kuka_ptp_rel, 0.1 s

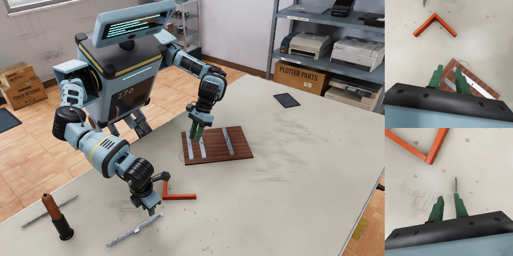R joints 127 36 -118 55 114 -77 -74, 629 -366 56, -10 8 -99, 99 -4 -11, 25. L joints 101 15 -63 84 81 -84 137, 551 -31 133, -1 -46 -89, -96 24 -12, 30. Torso joints 357. Base. Camera 1196 -687 851, -57 57 -59, 73 68 -5

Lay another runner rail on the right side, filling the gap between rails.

R: PTP_REL {A1 -1.23, A2 -1.81, A3 -0.03, A4 -4.31, A5 0.47, A6 -1.88, A7 0.48}
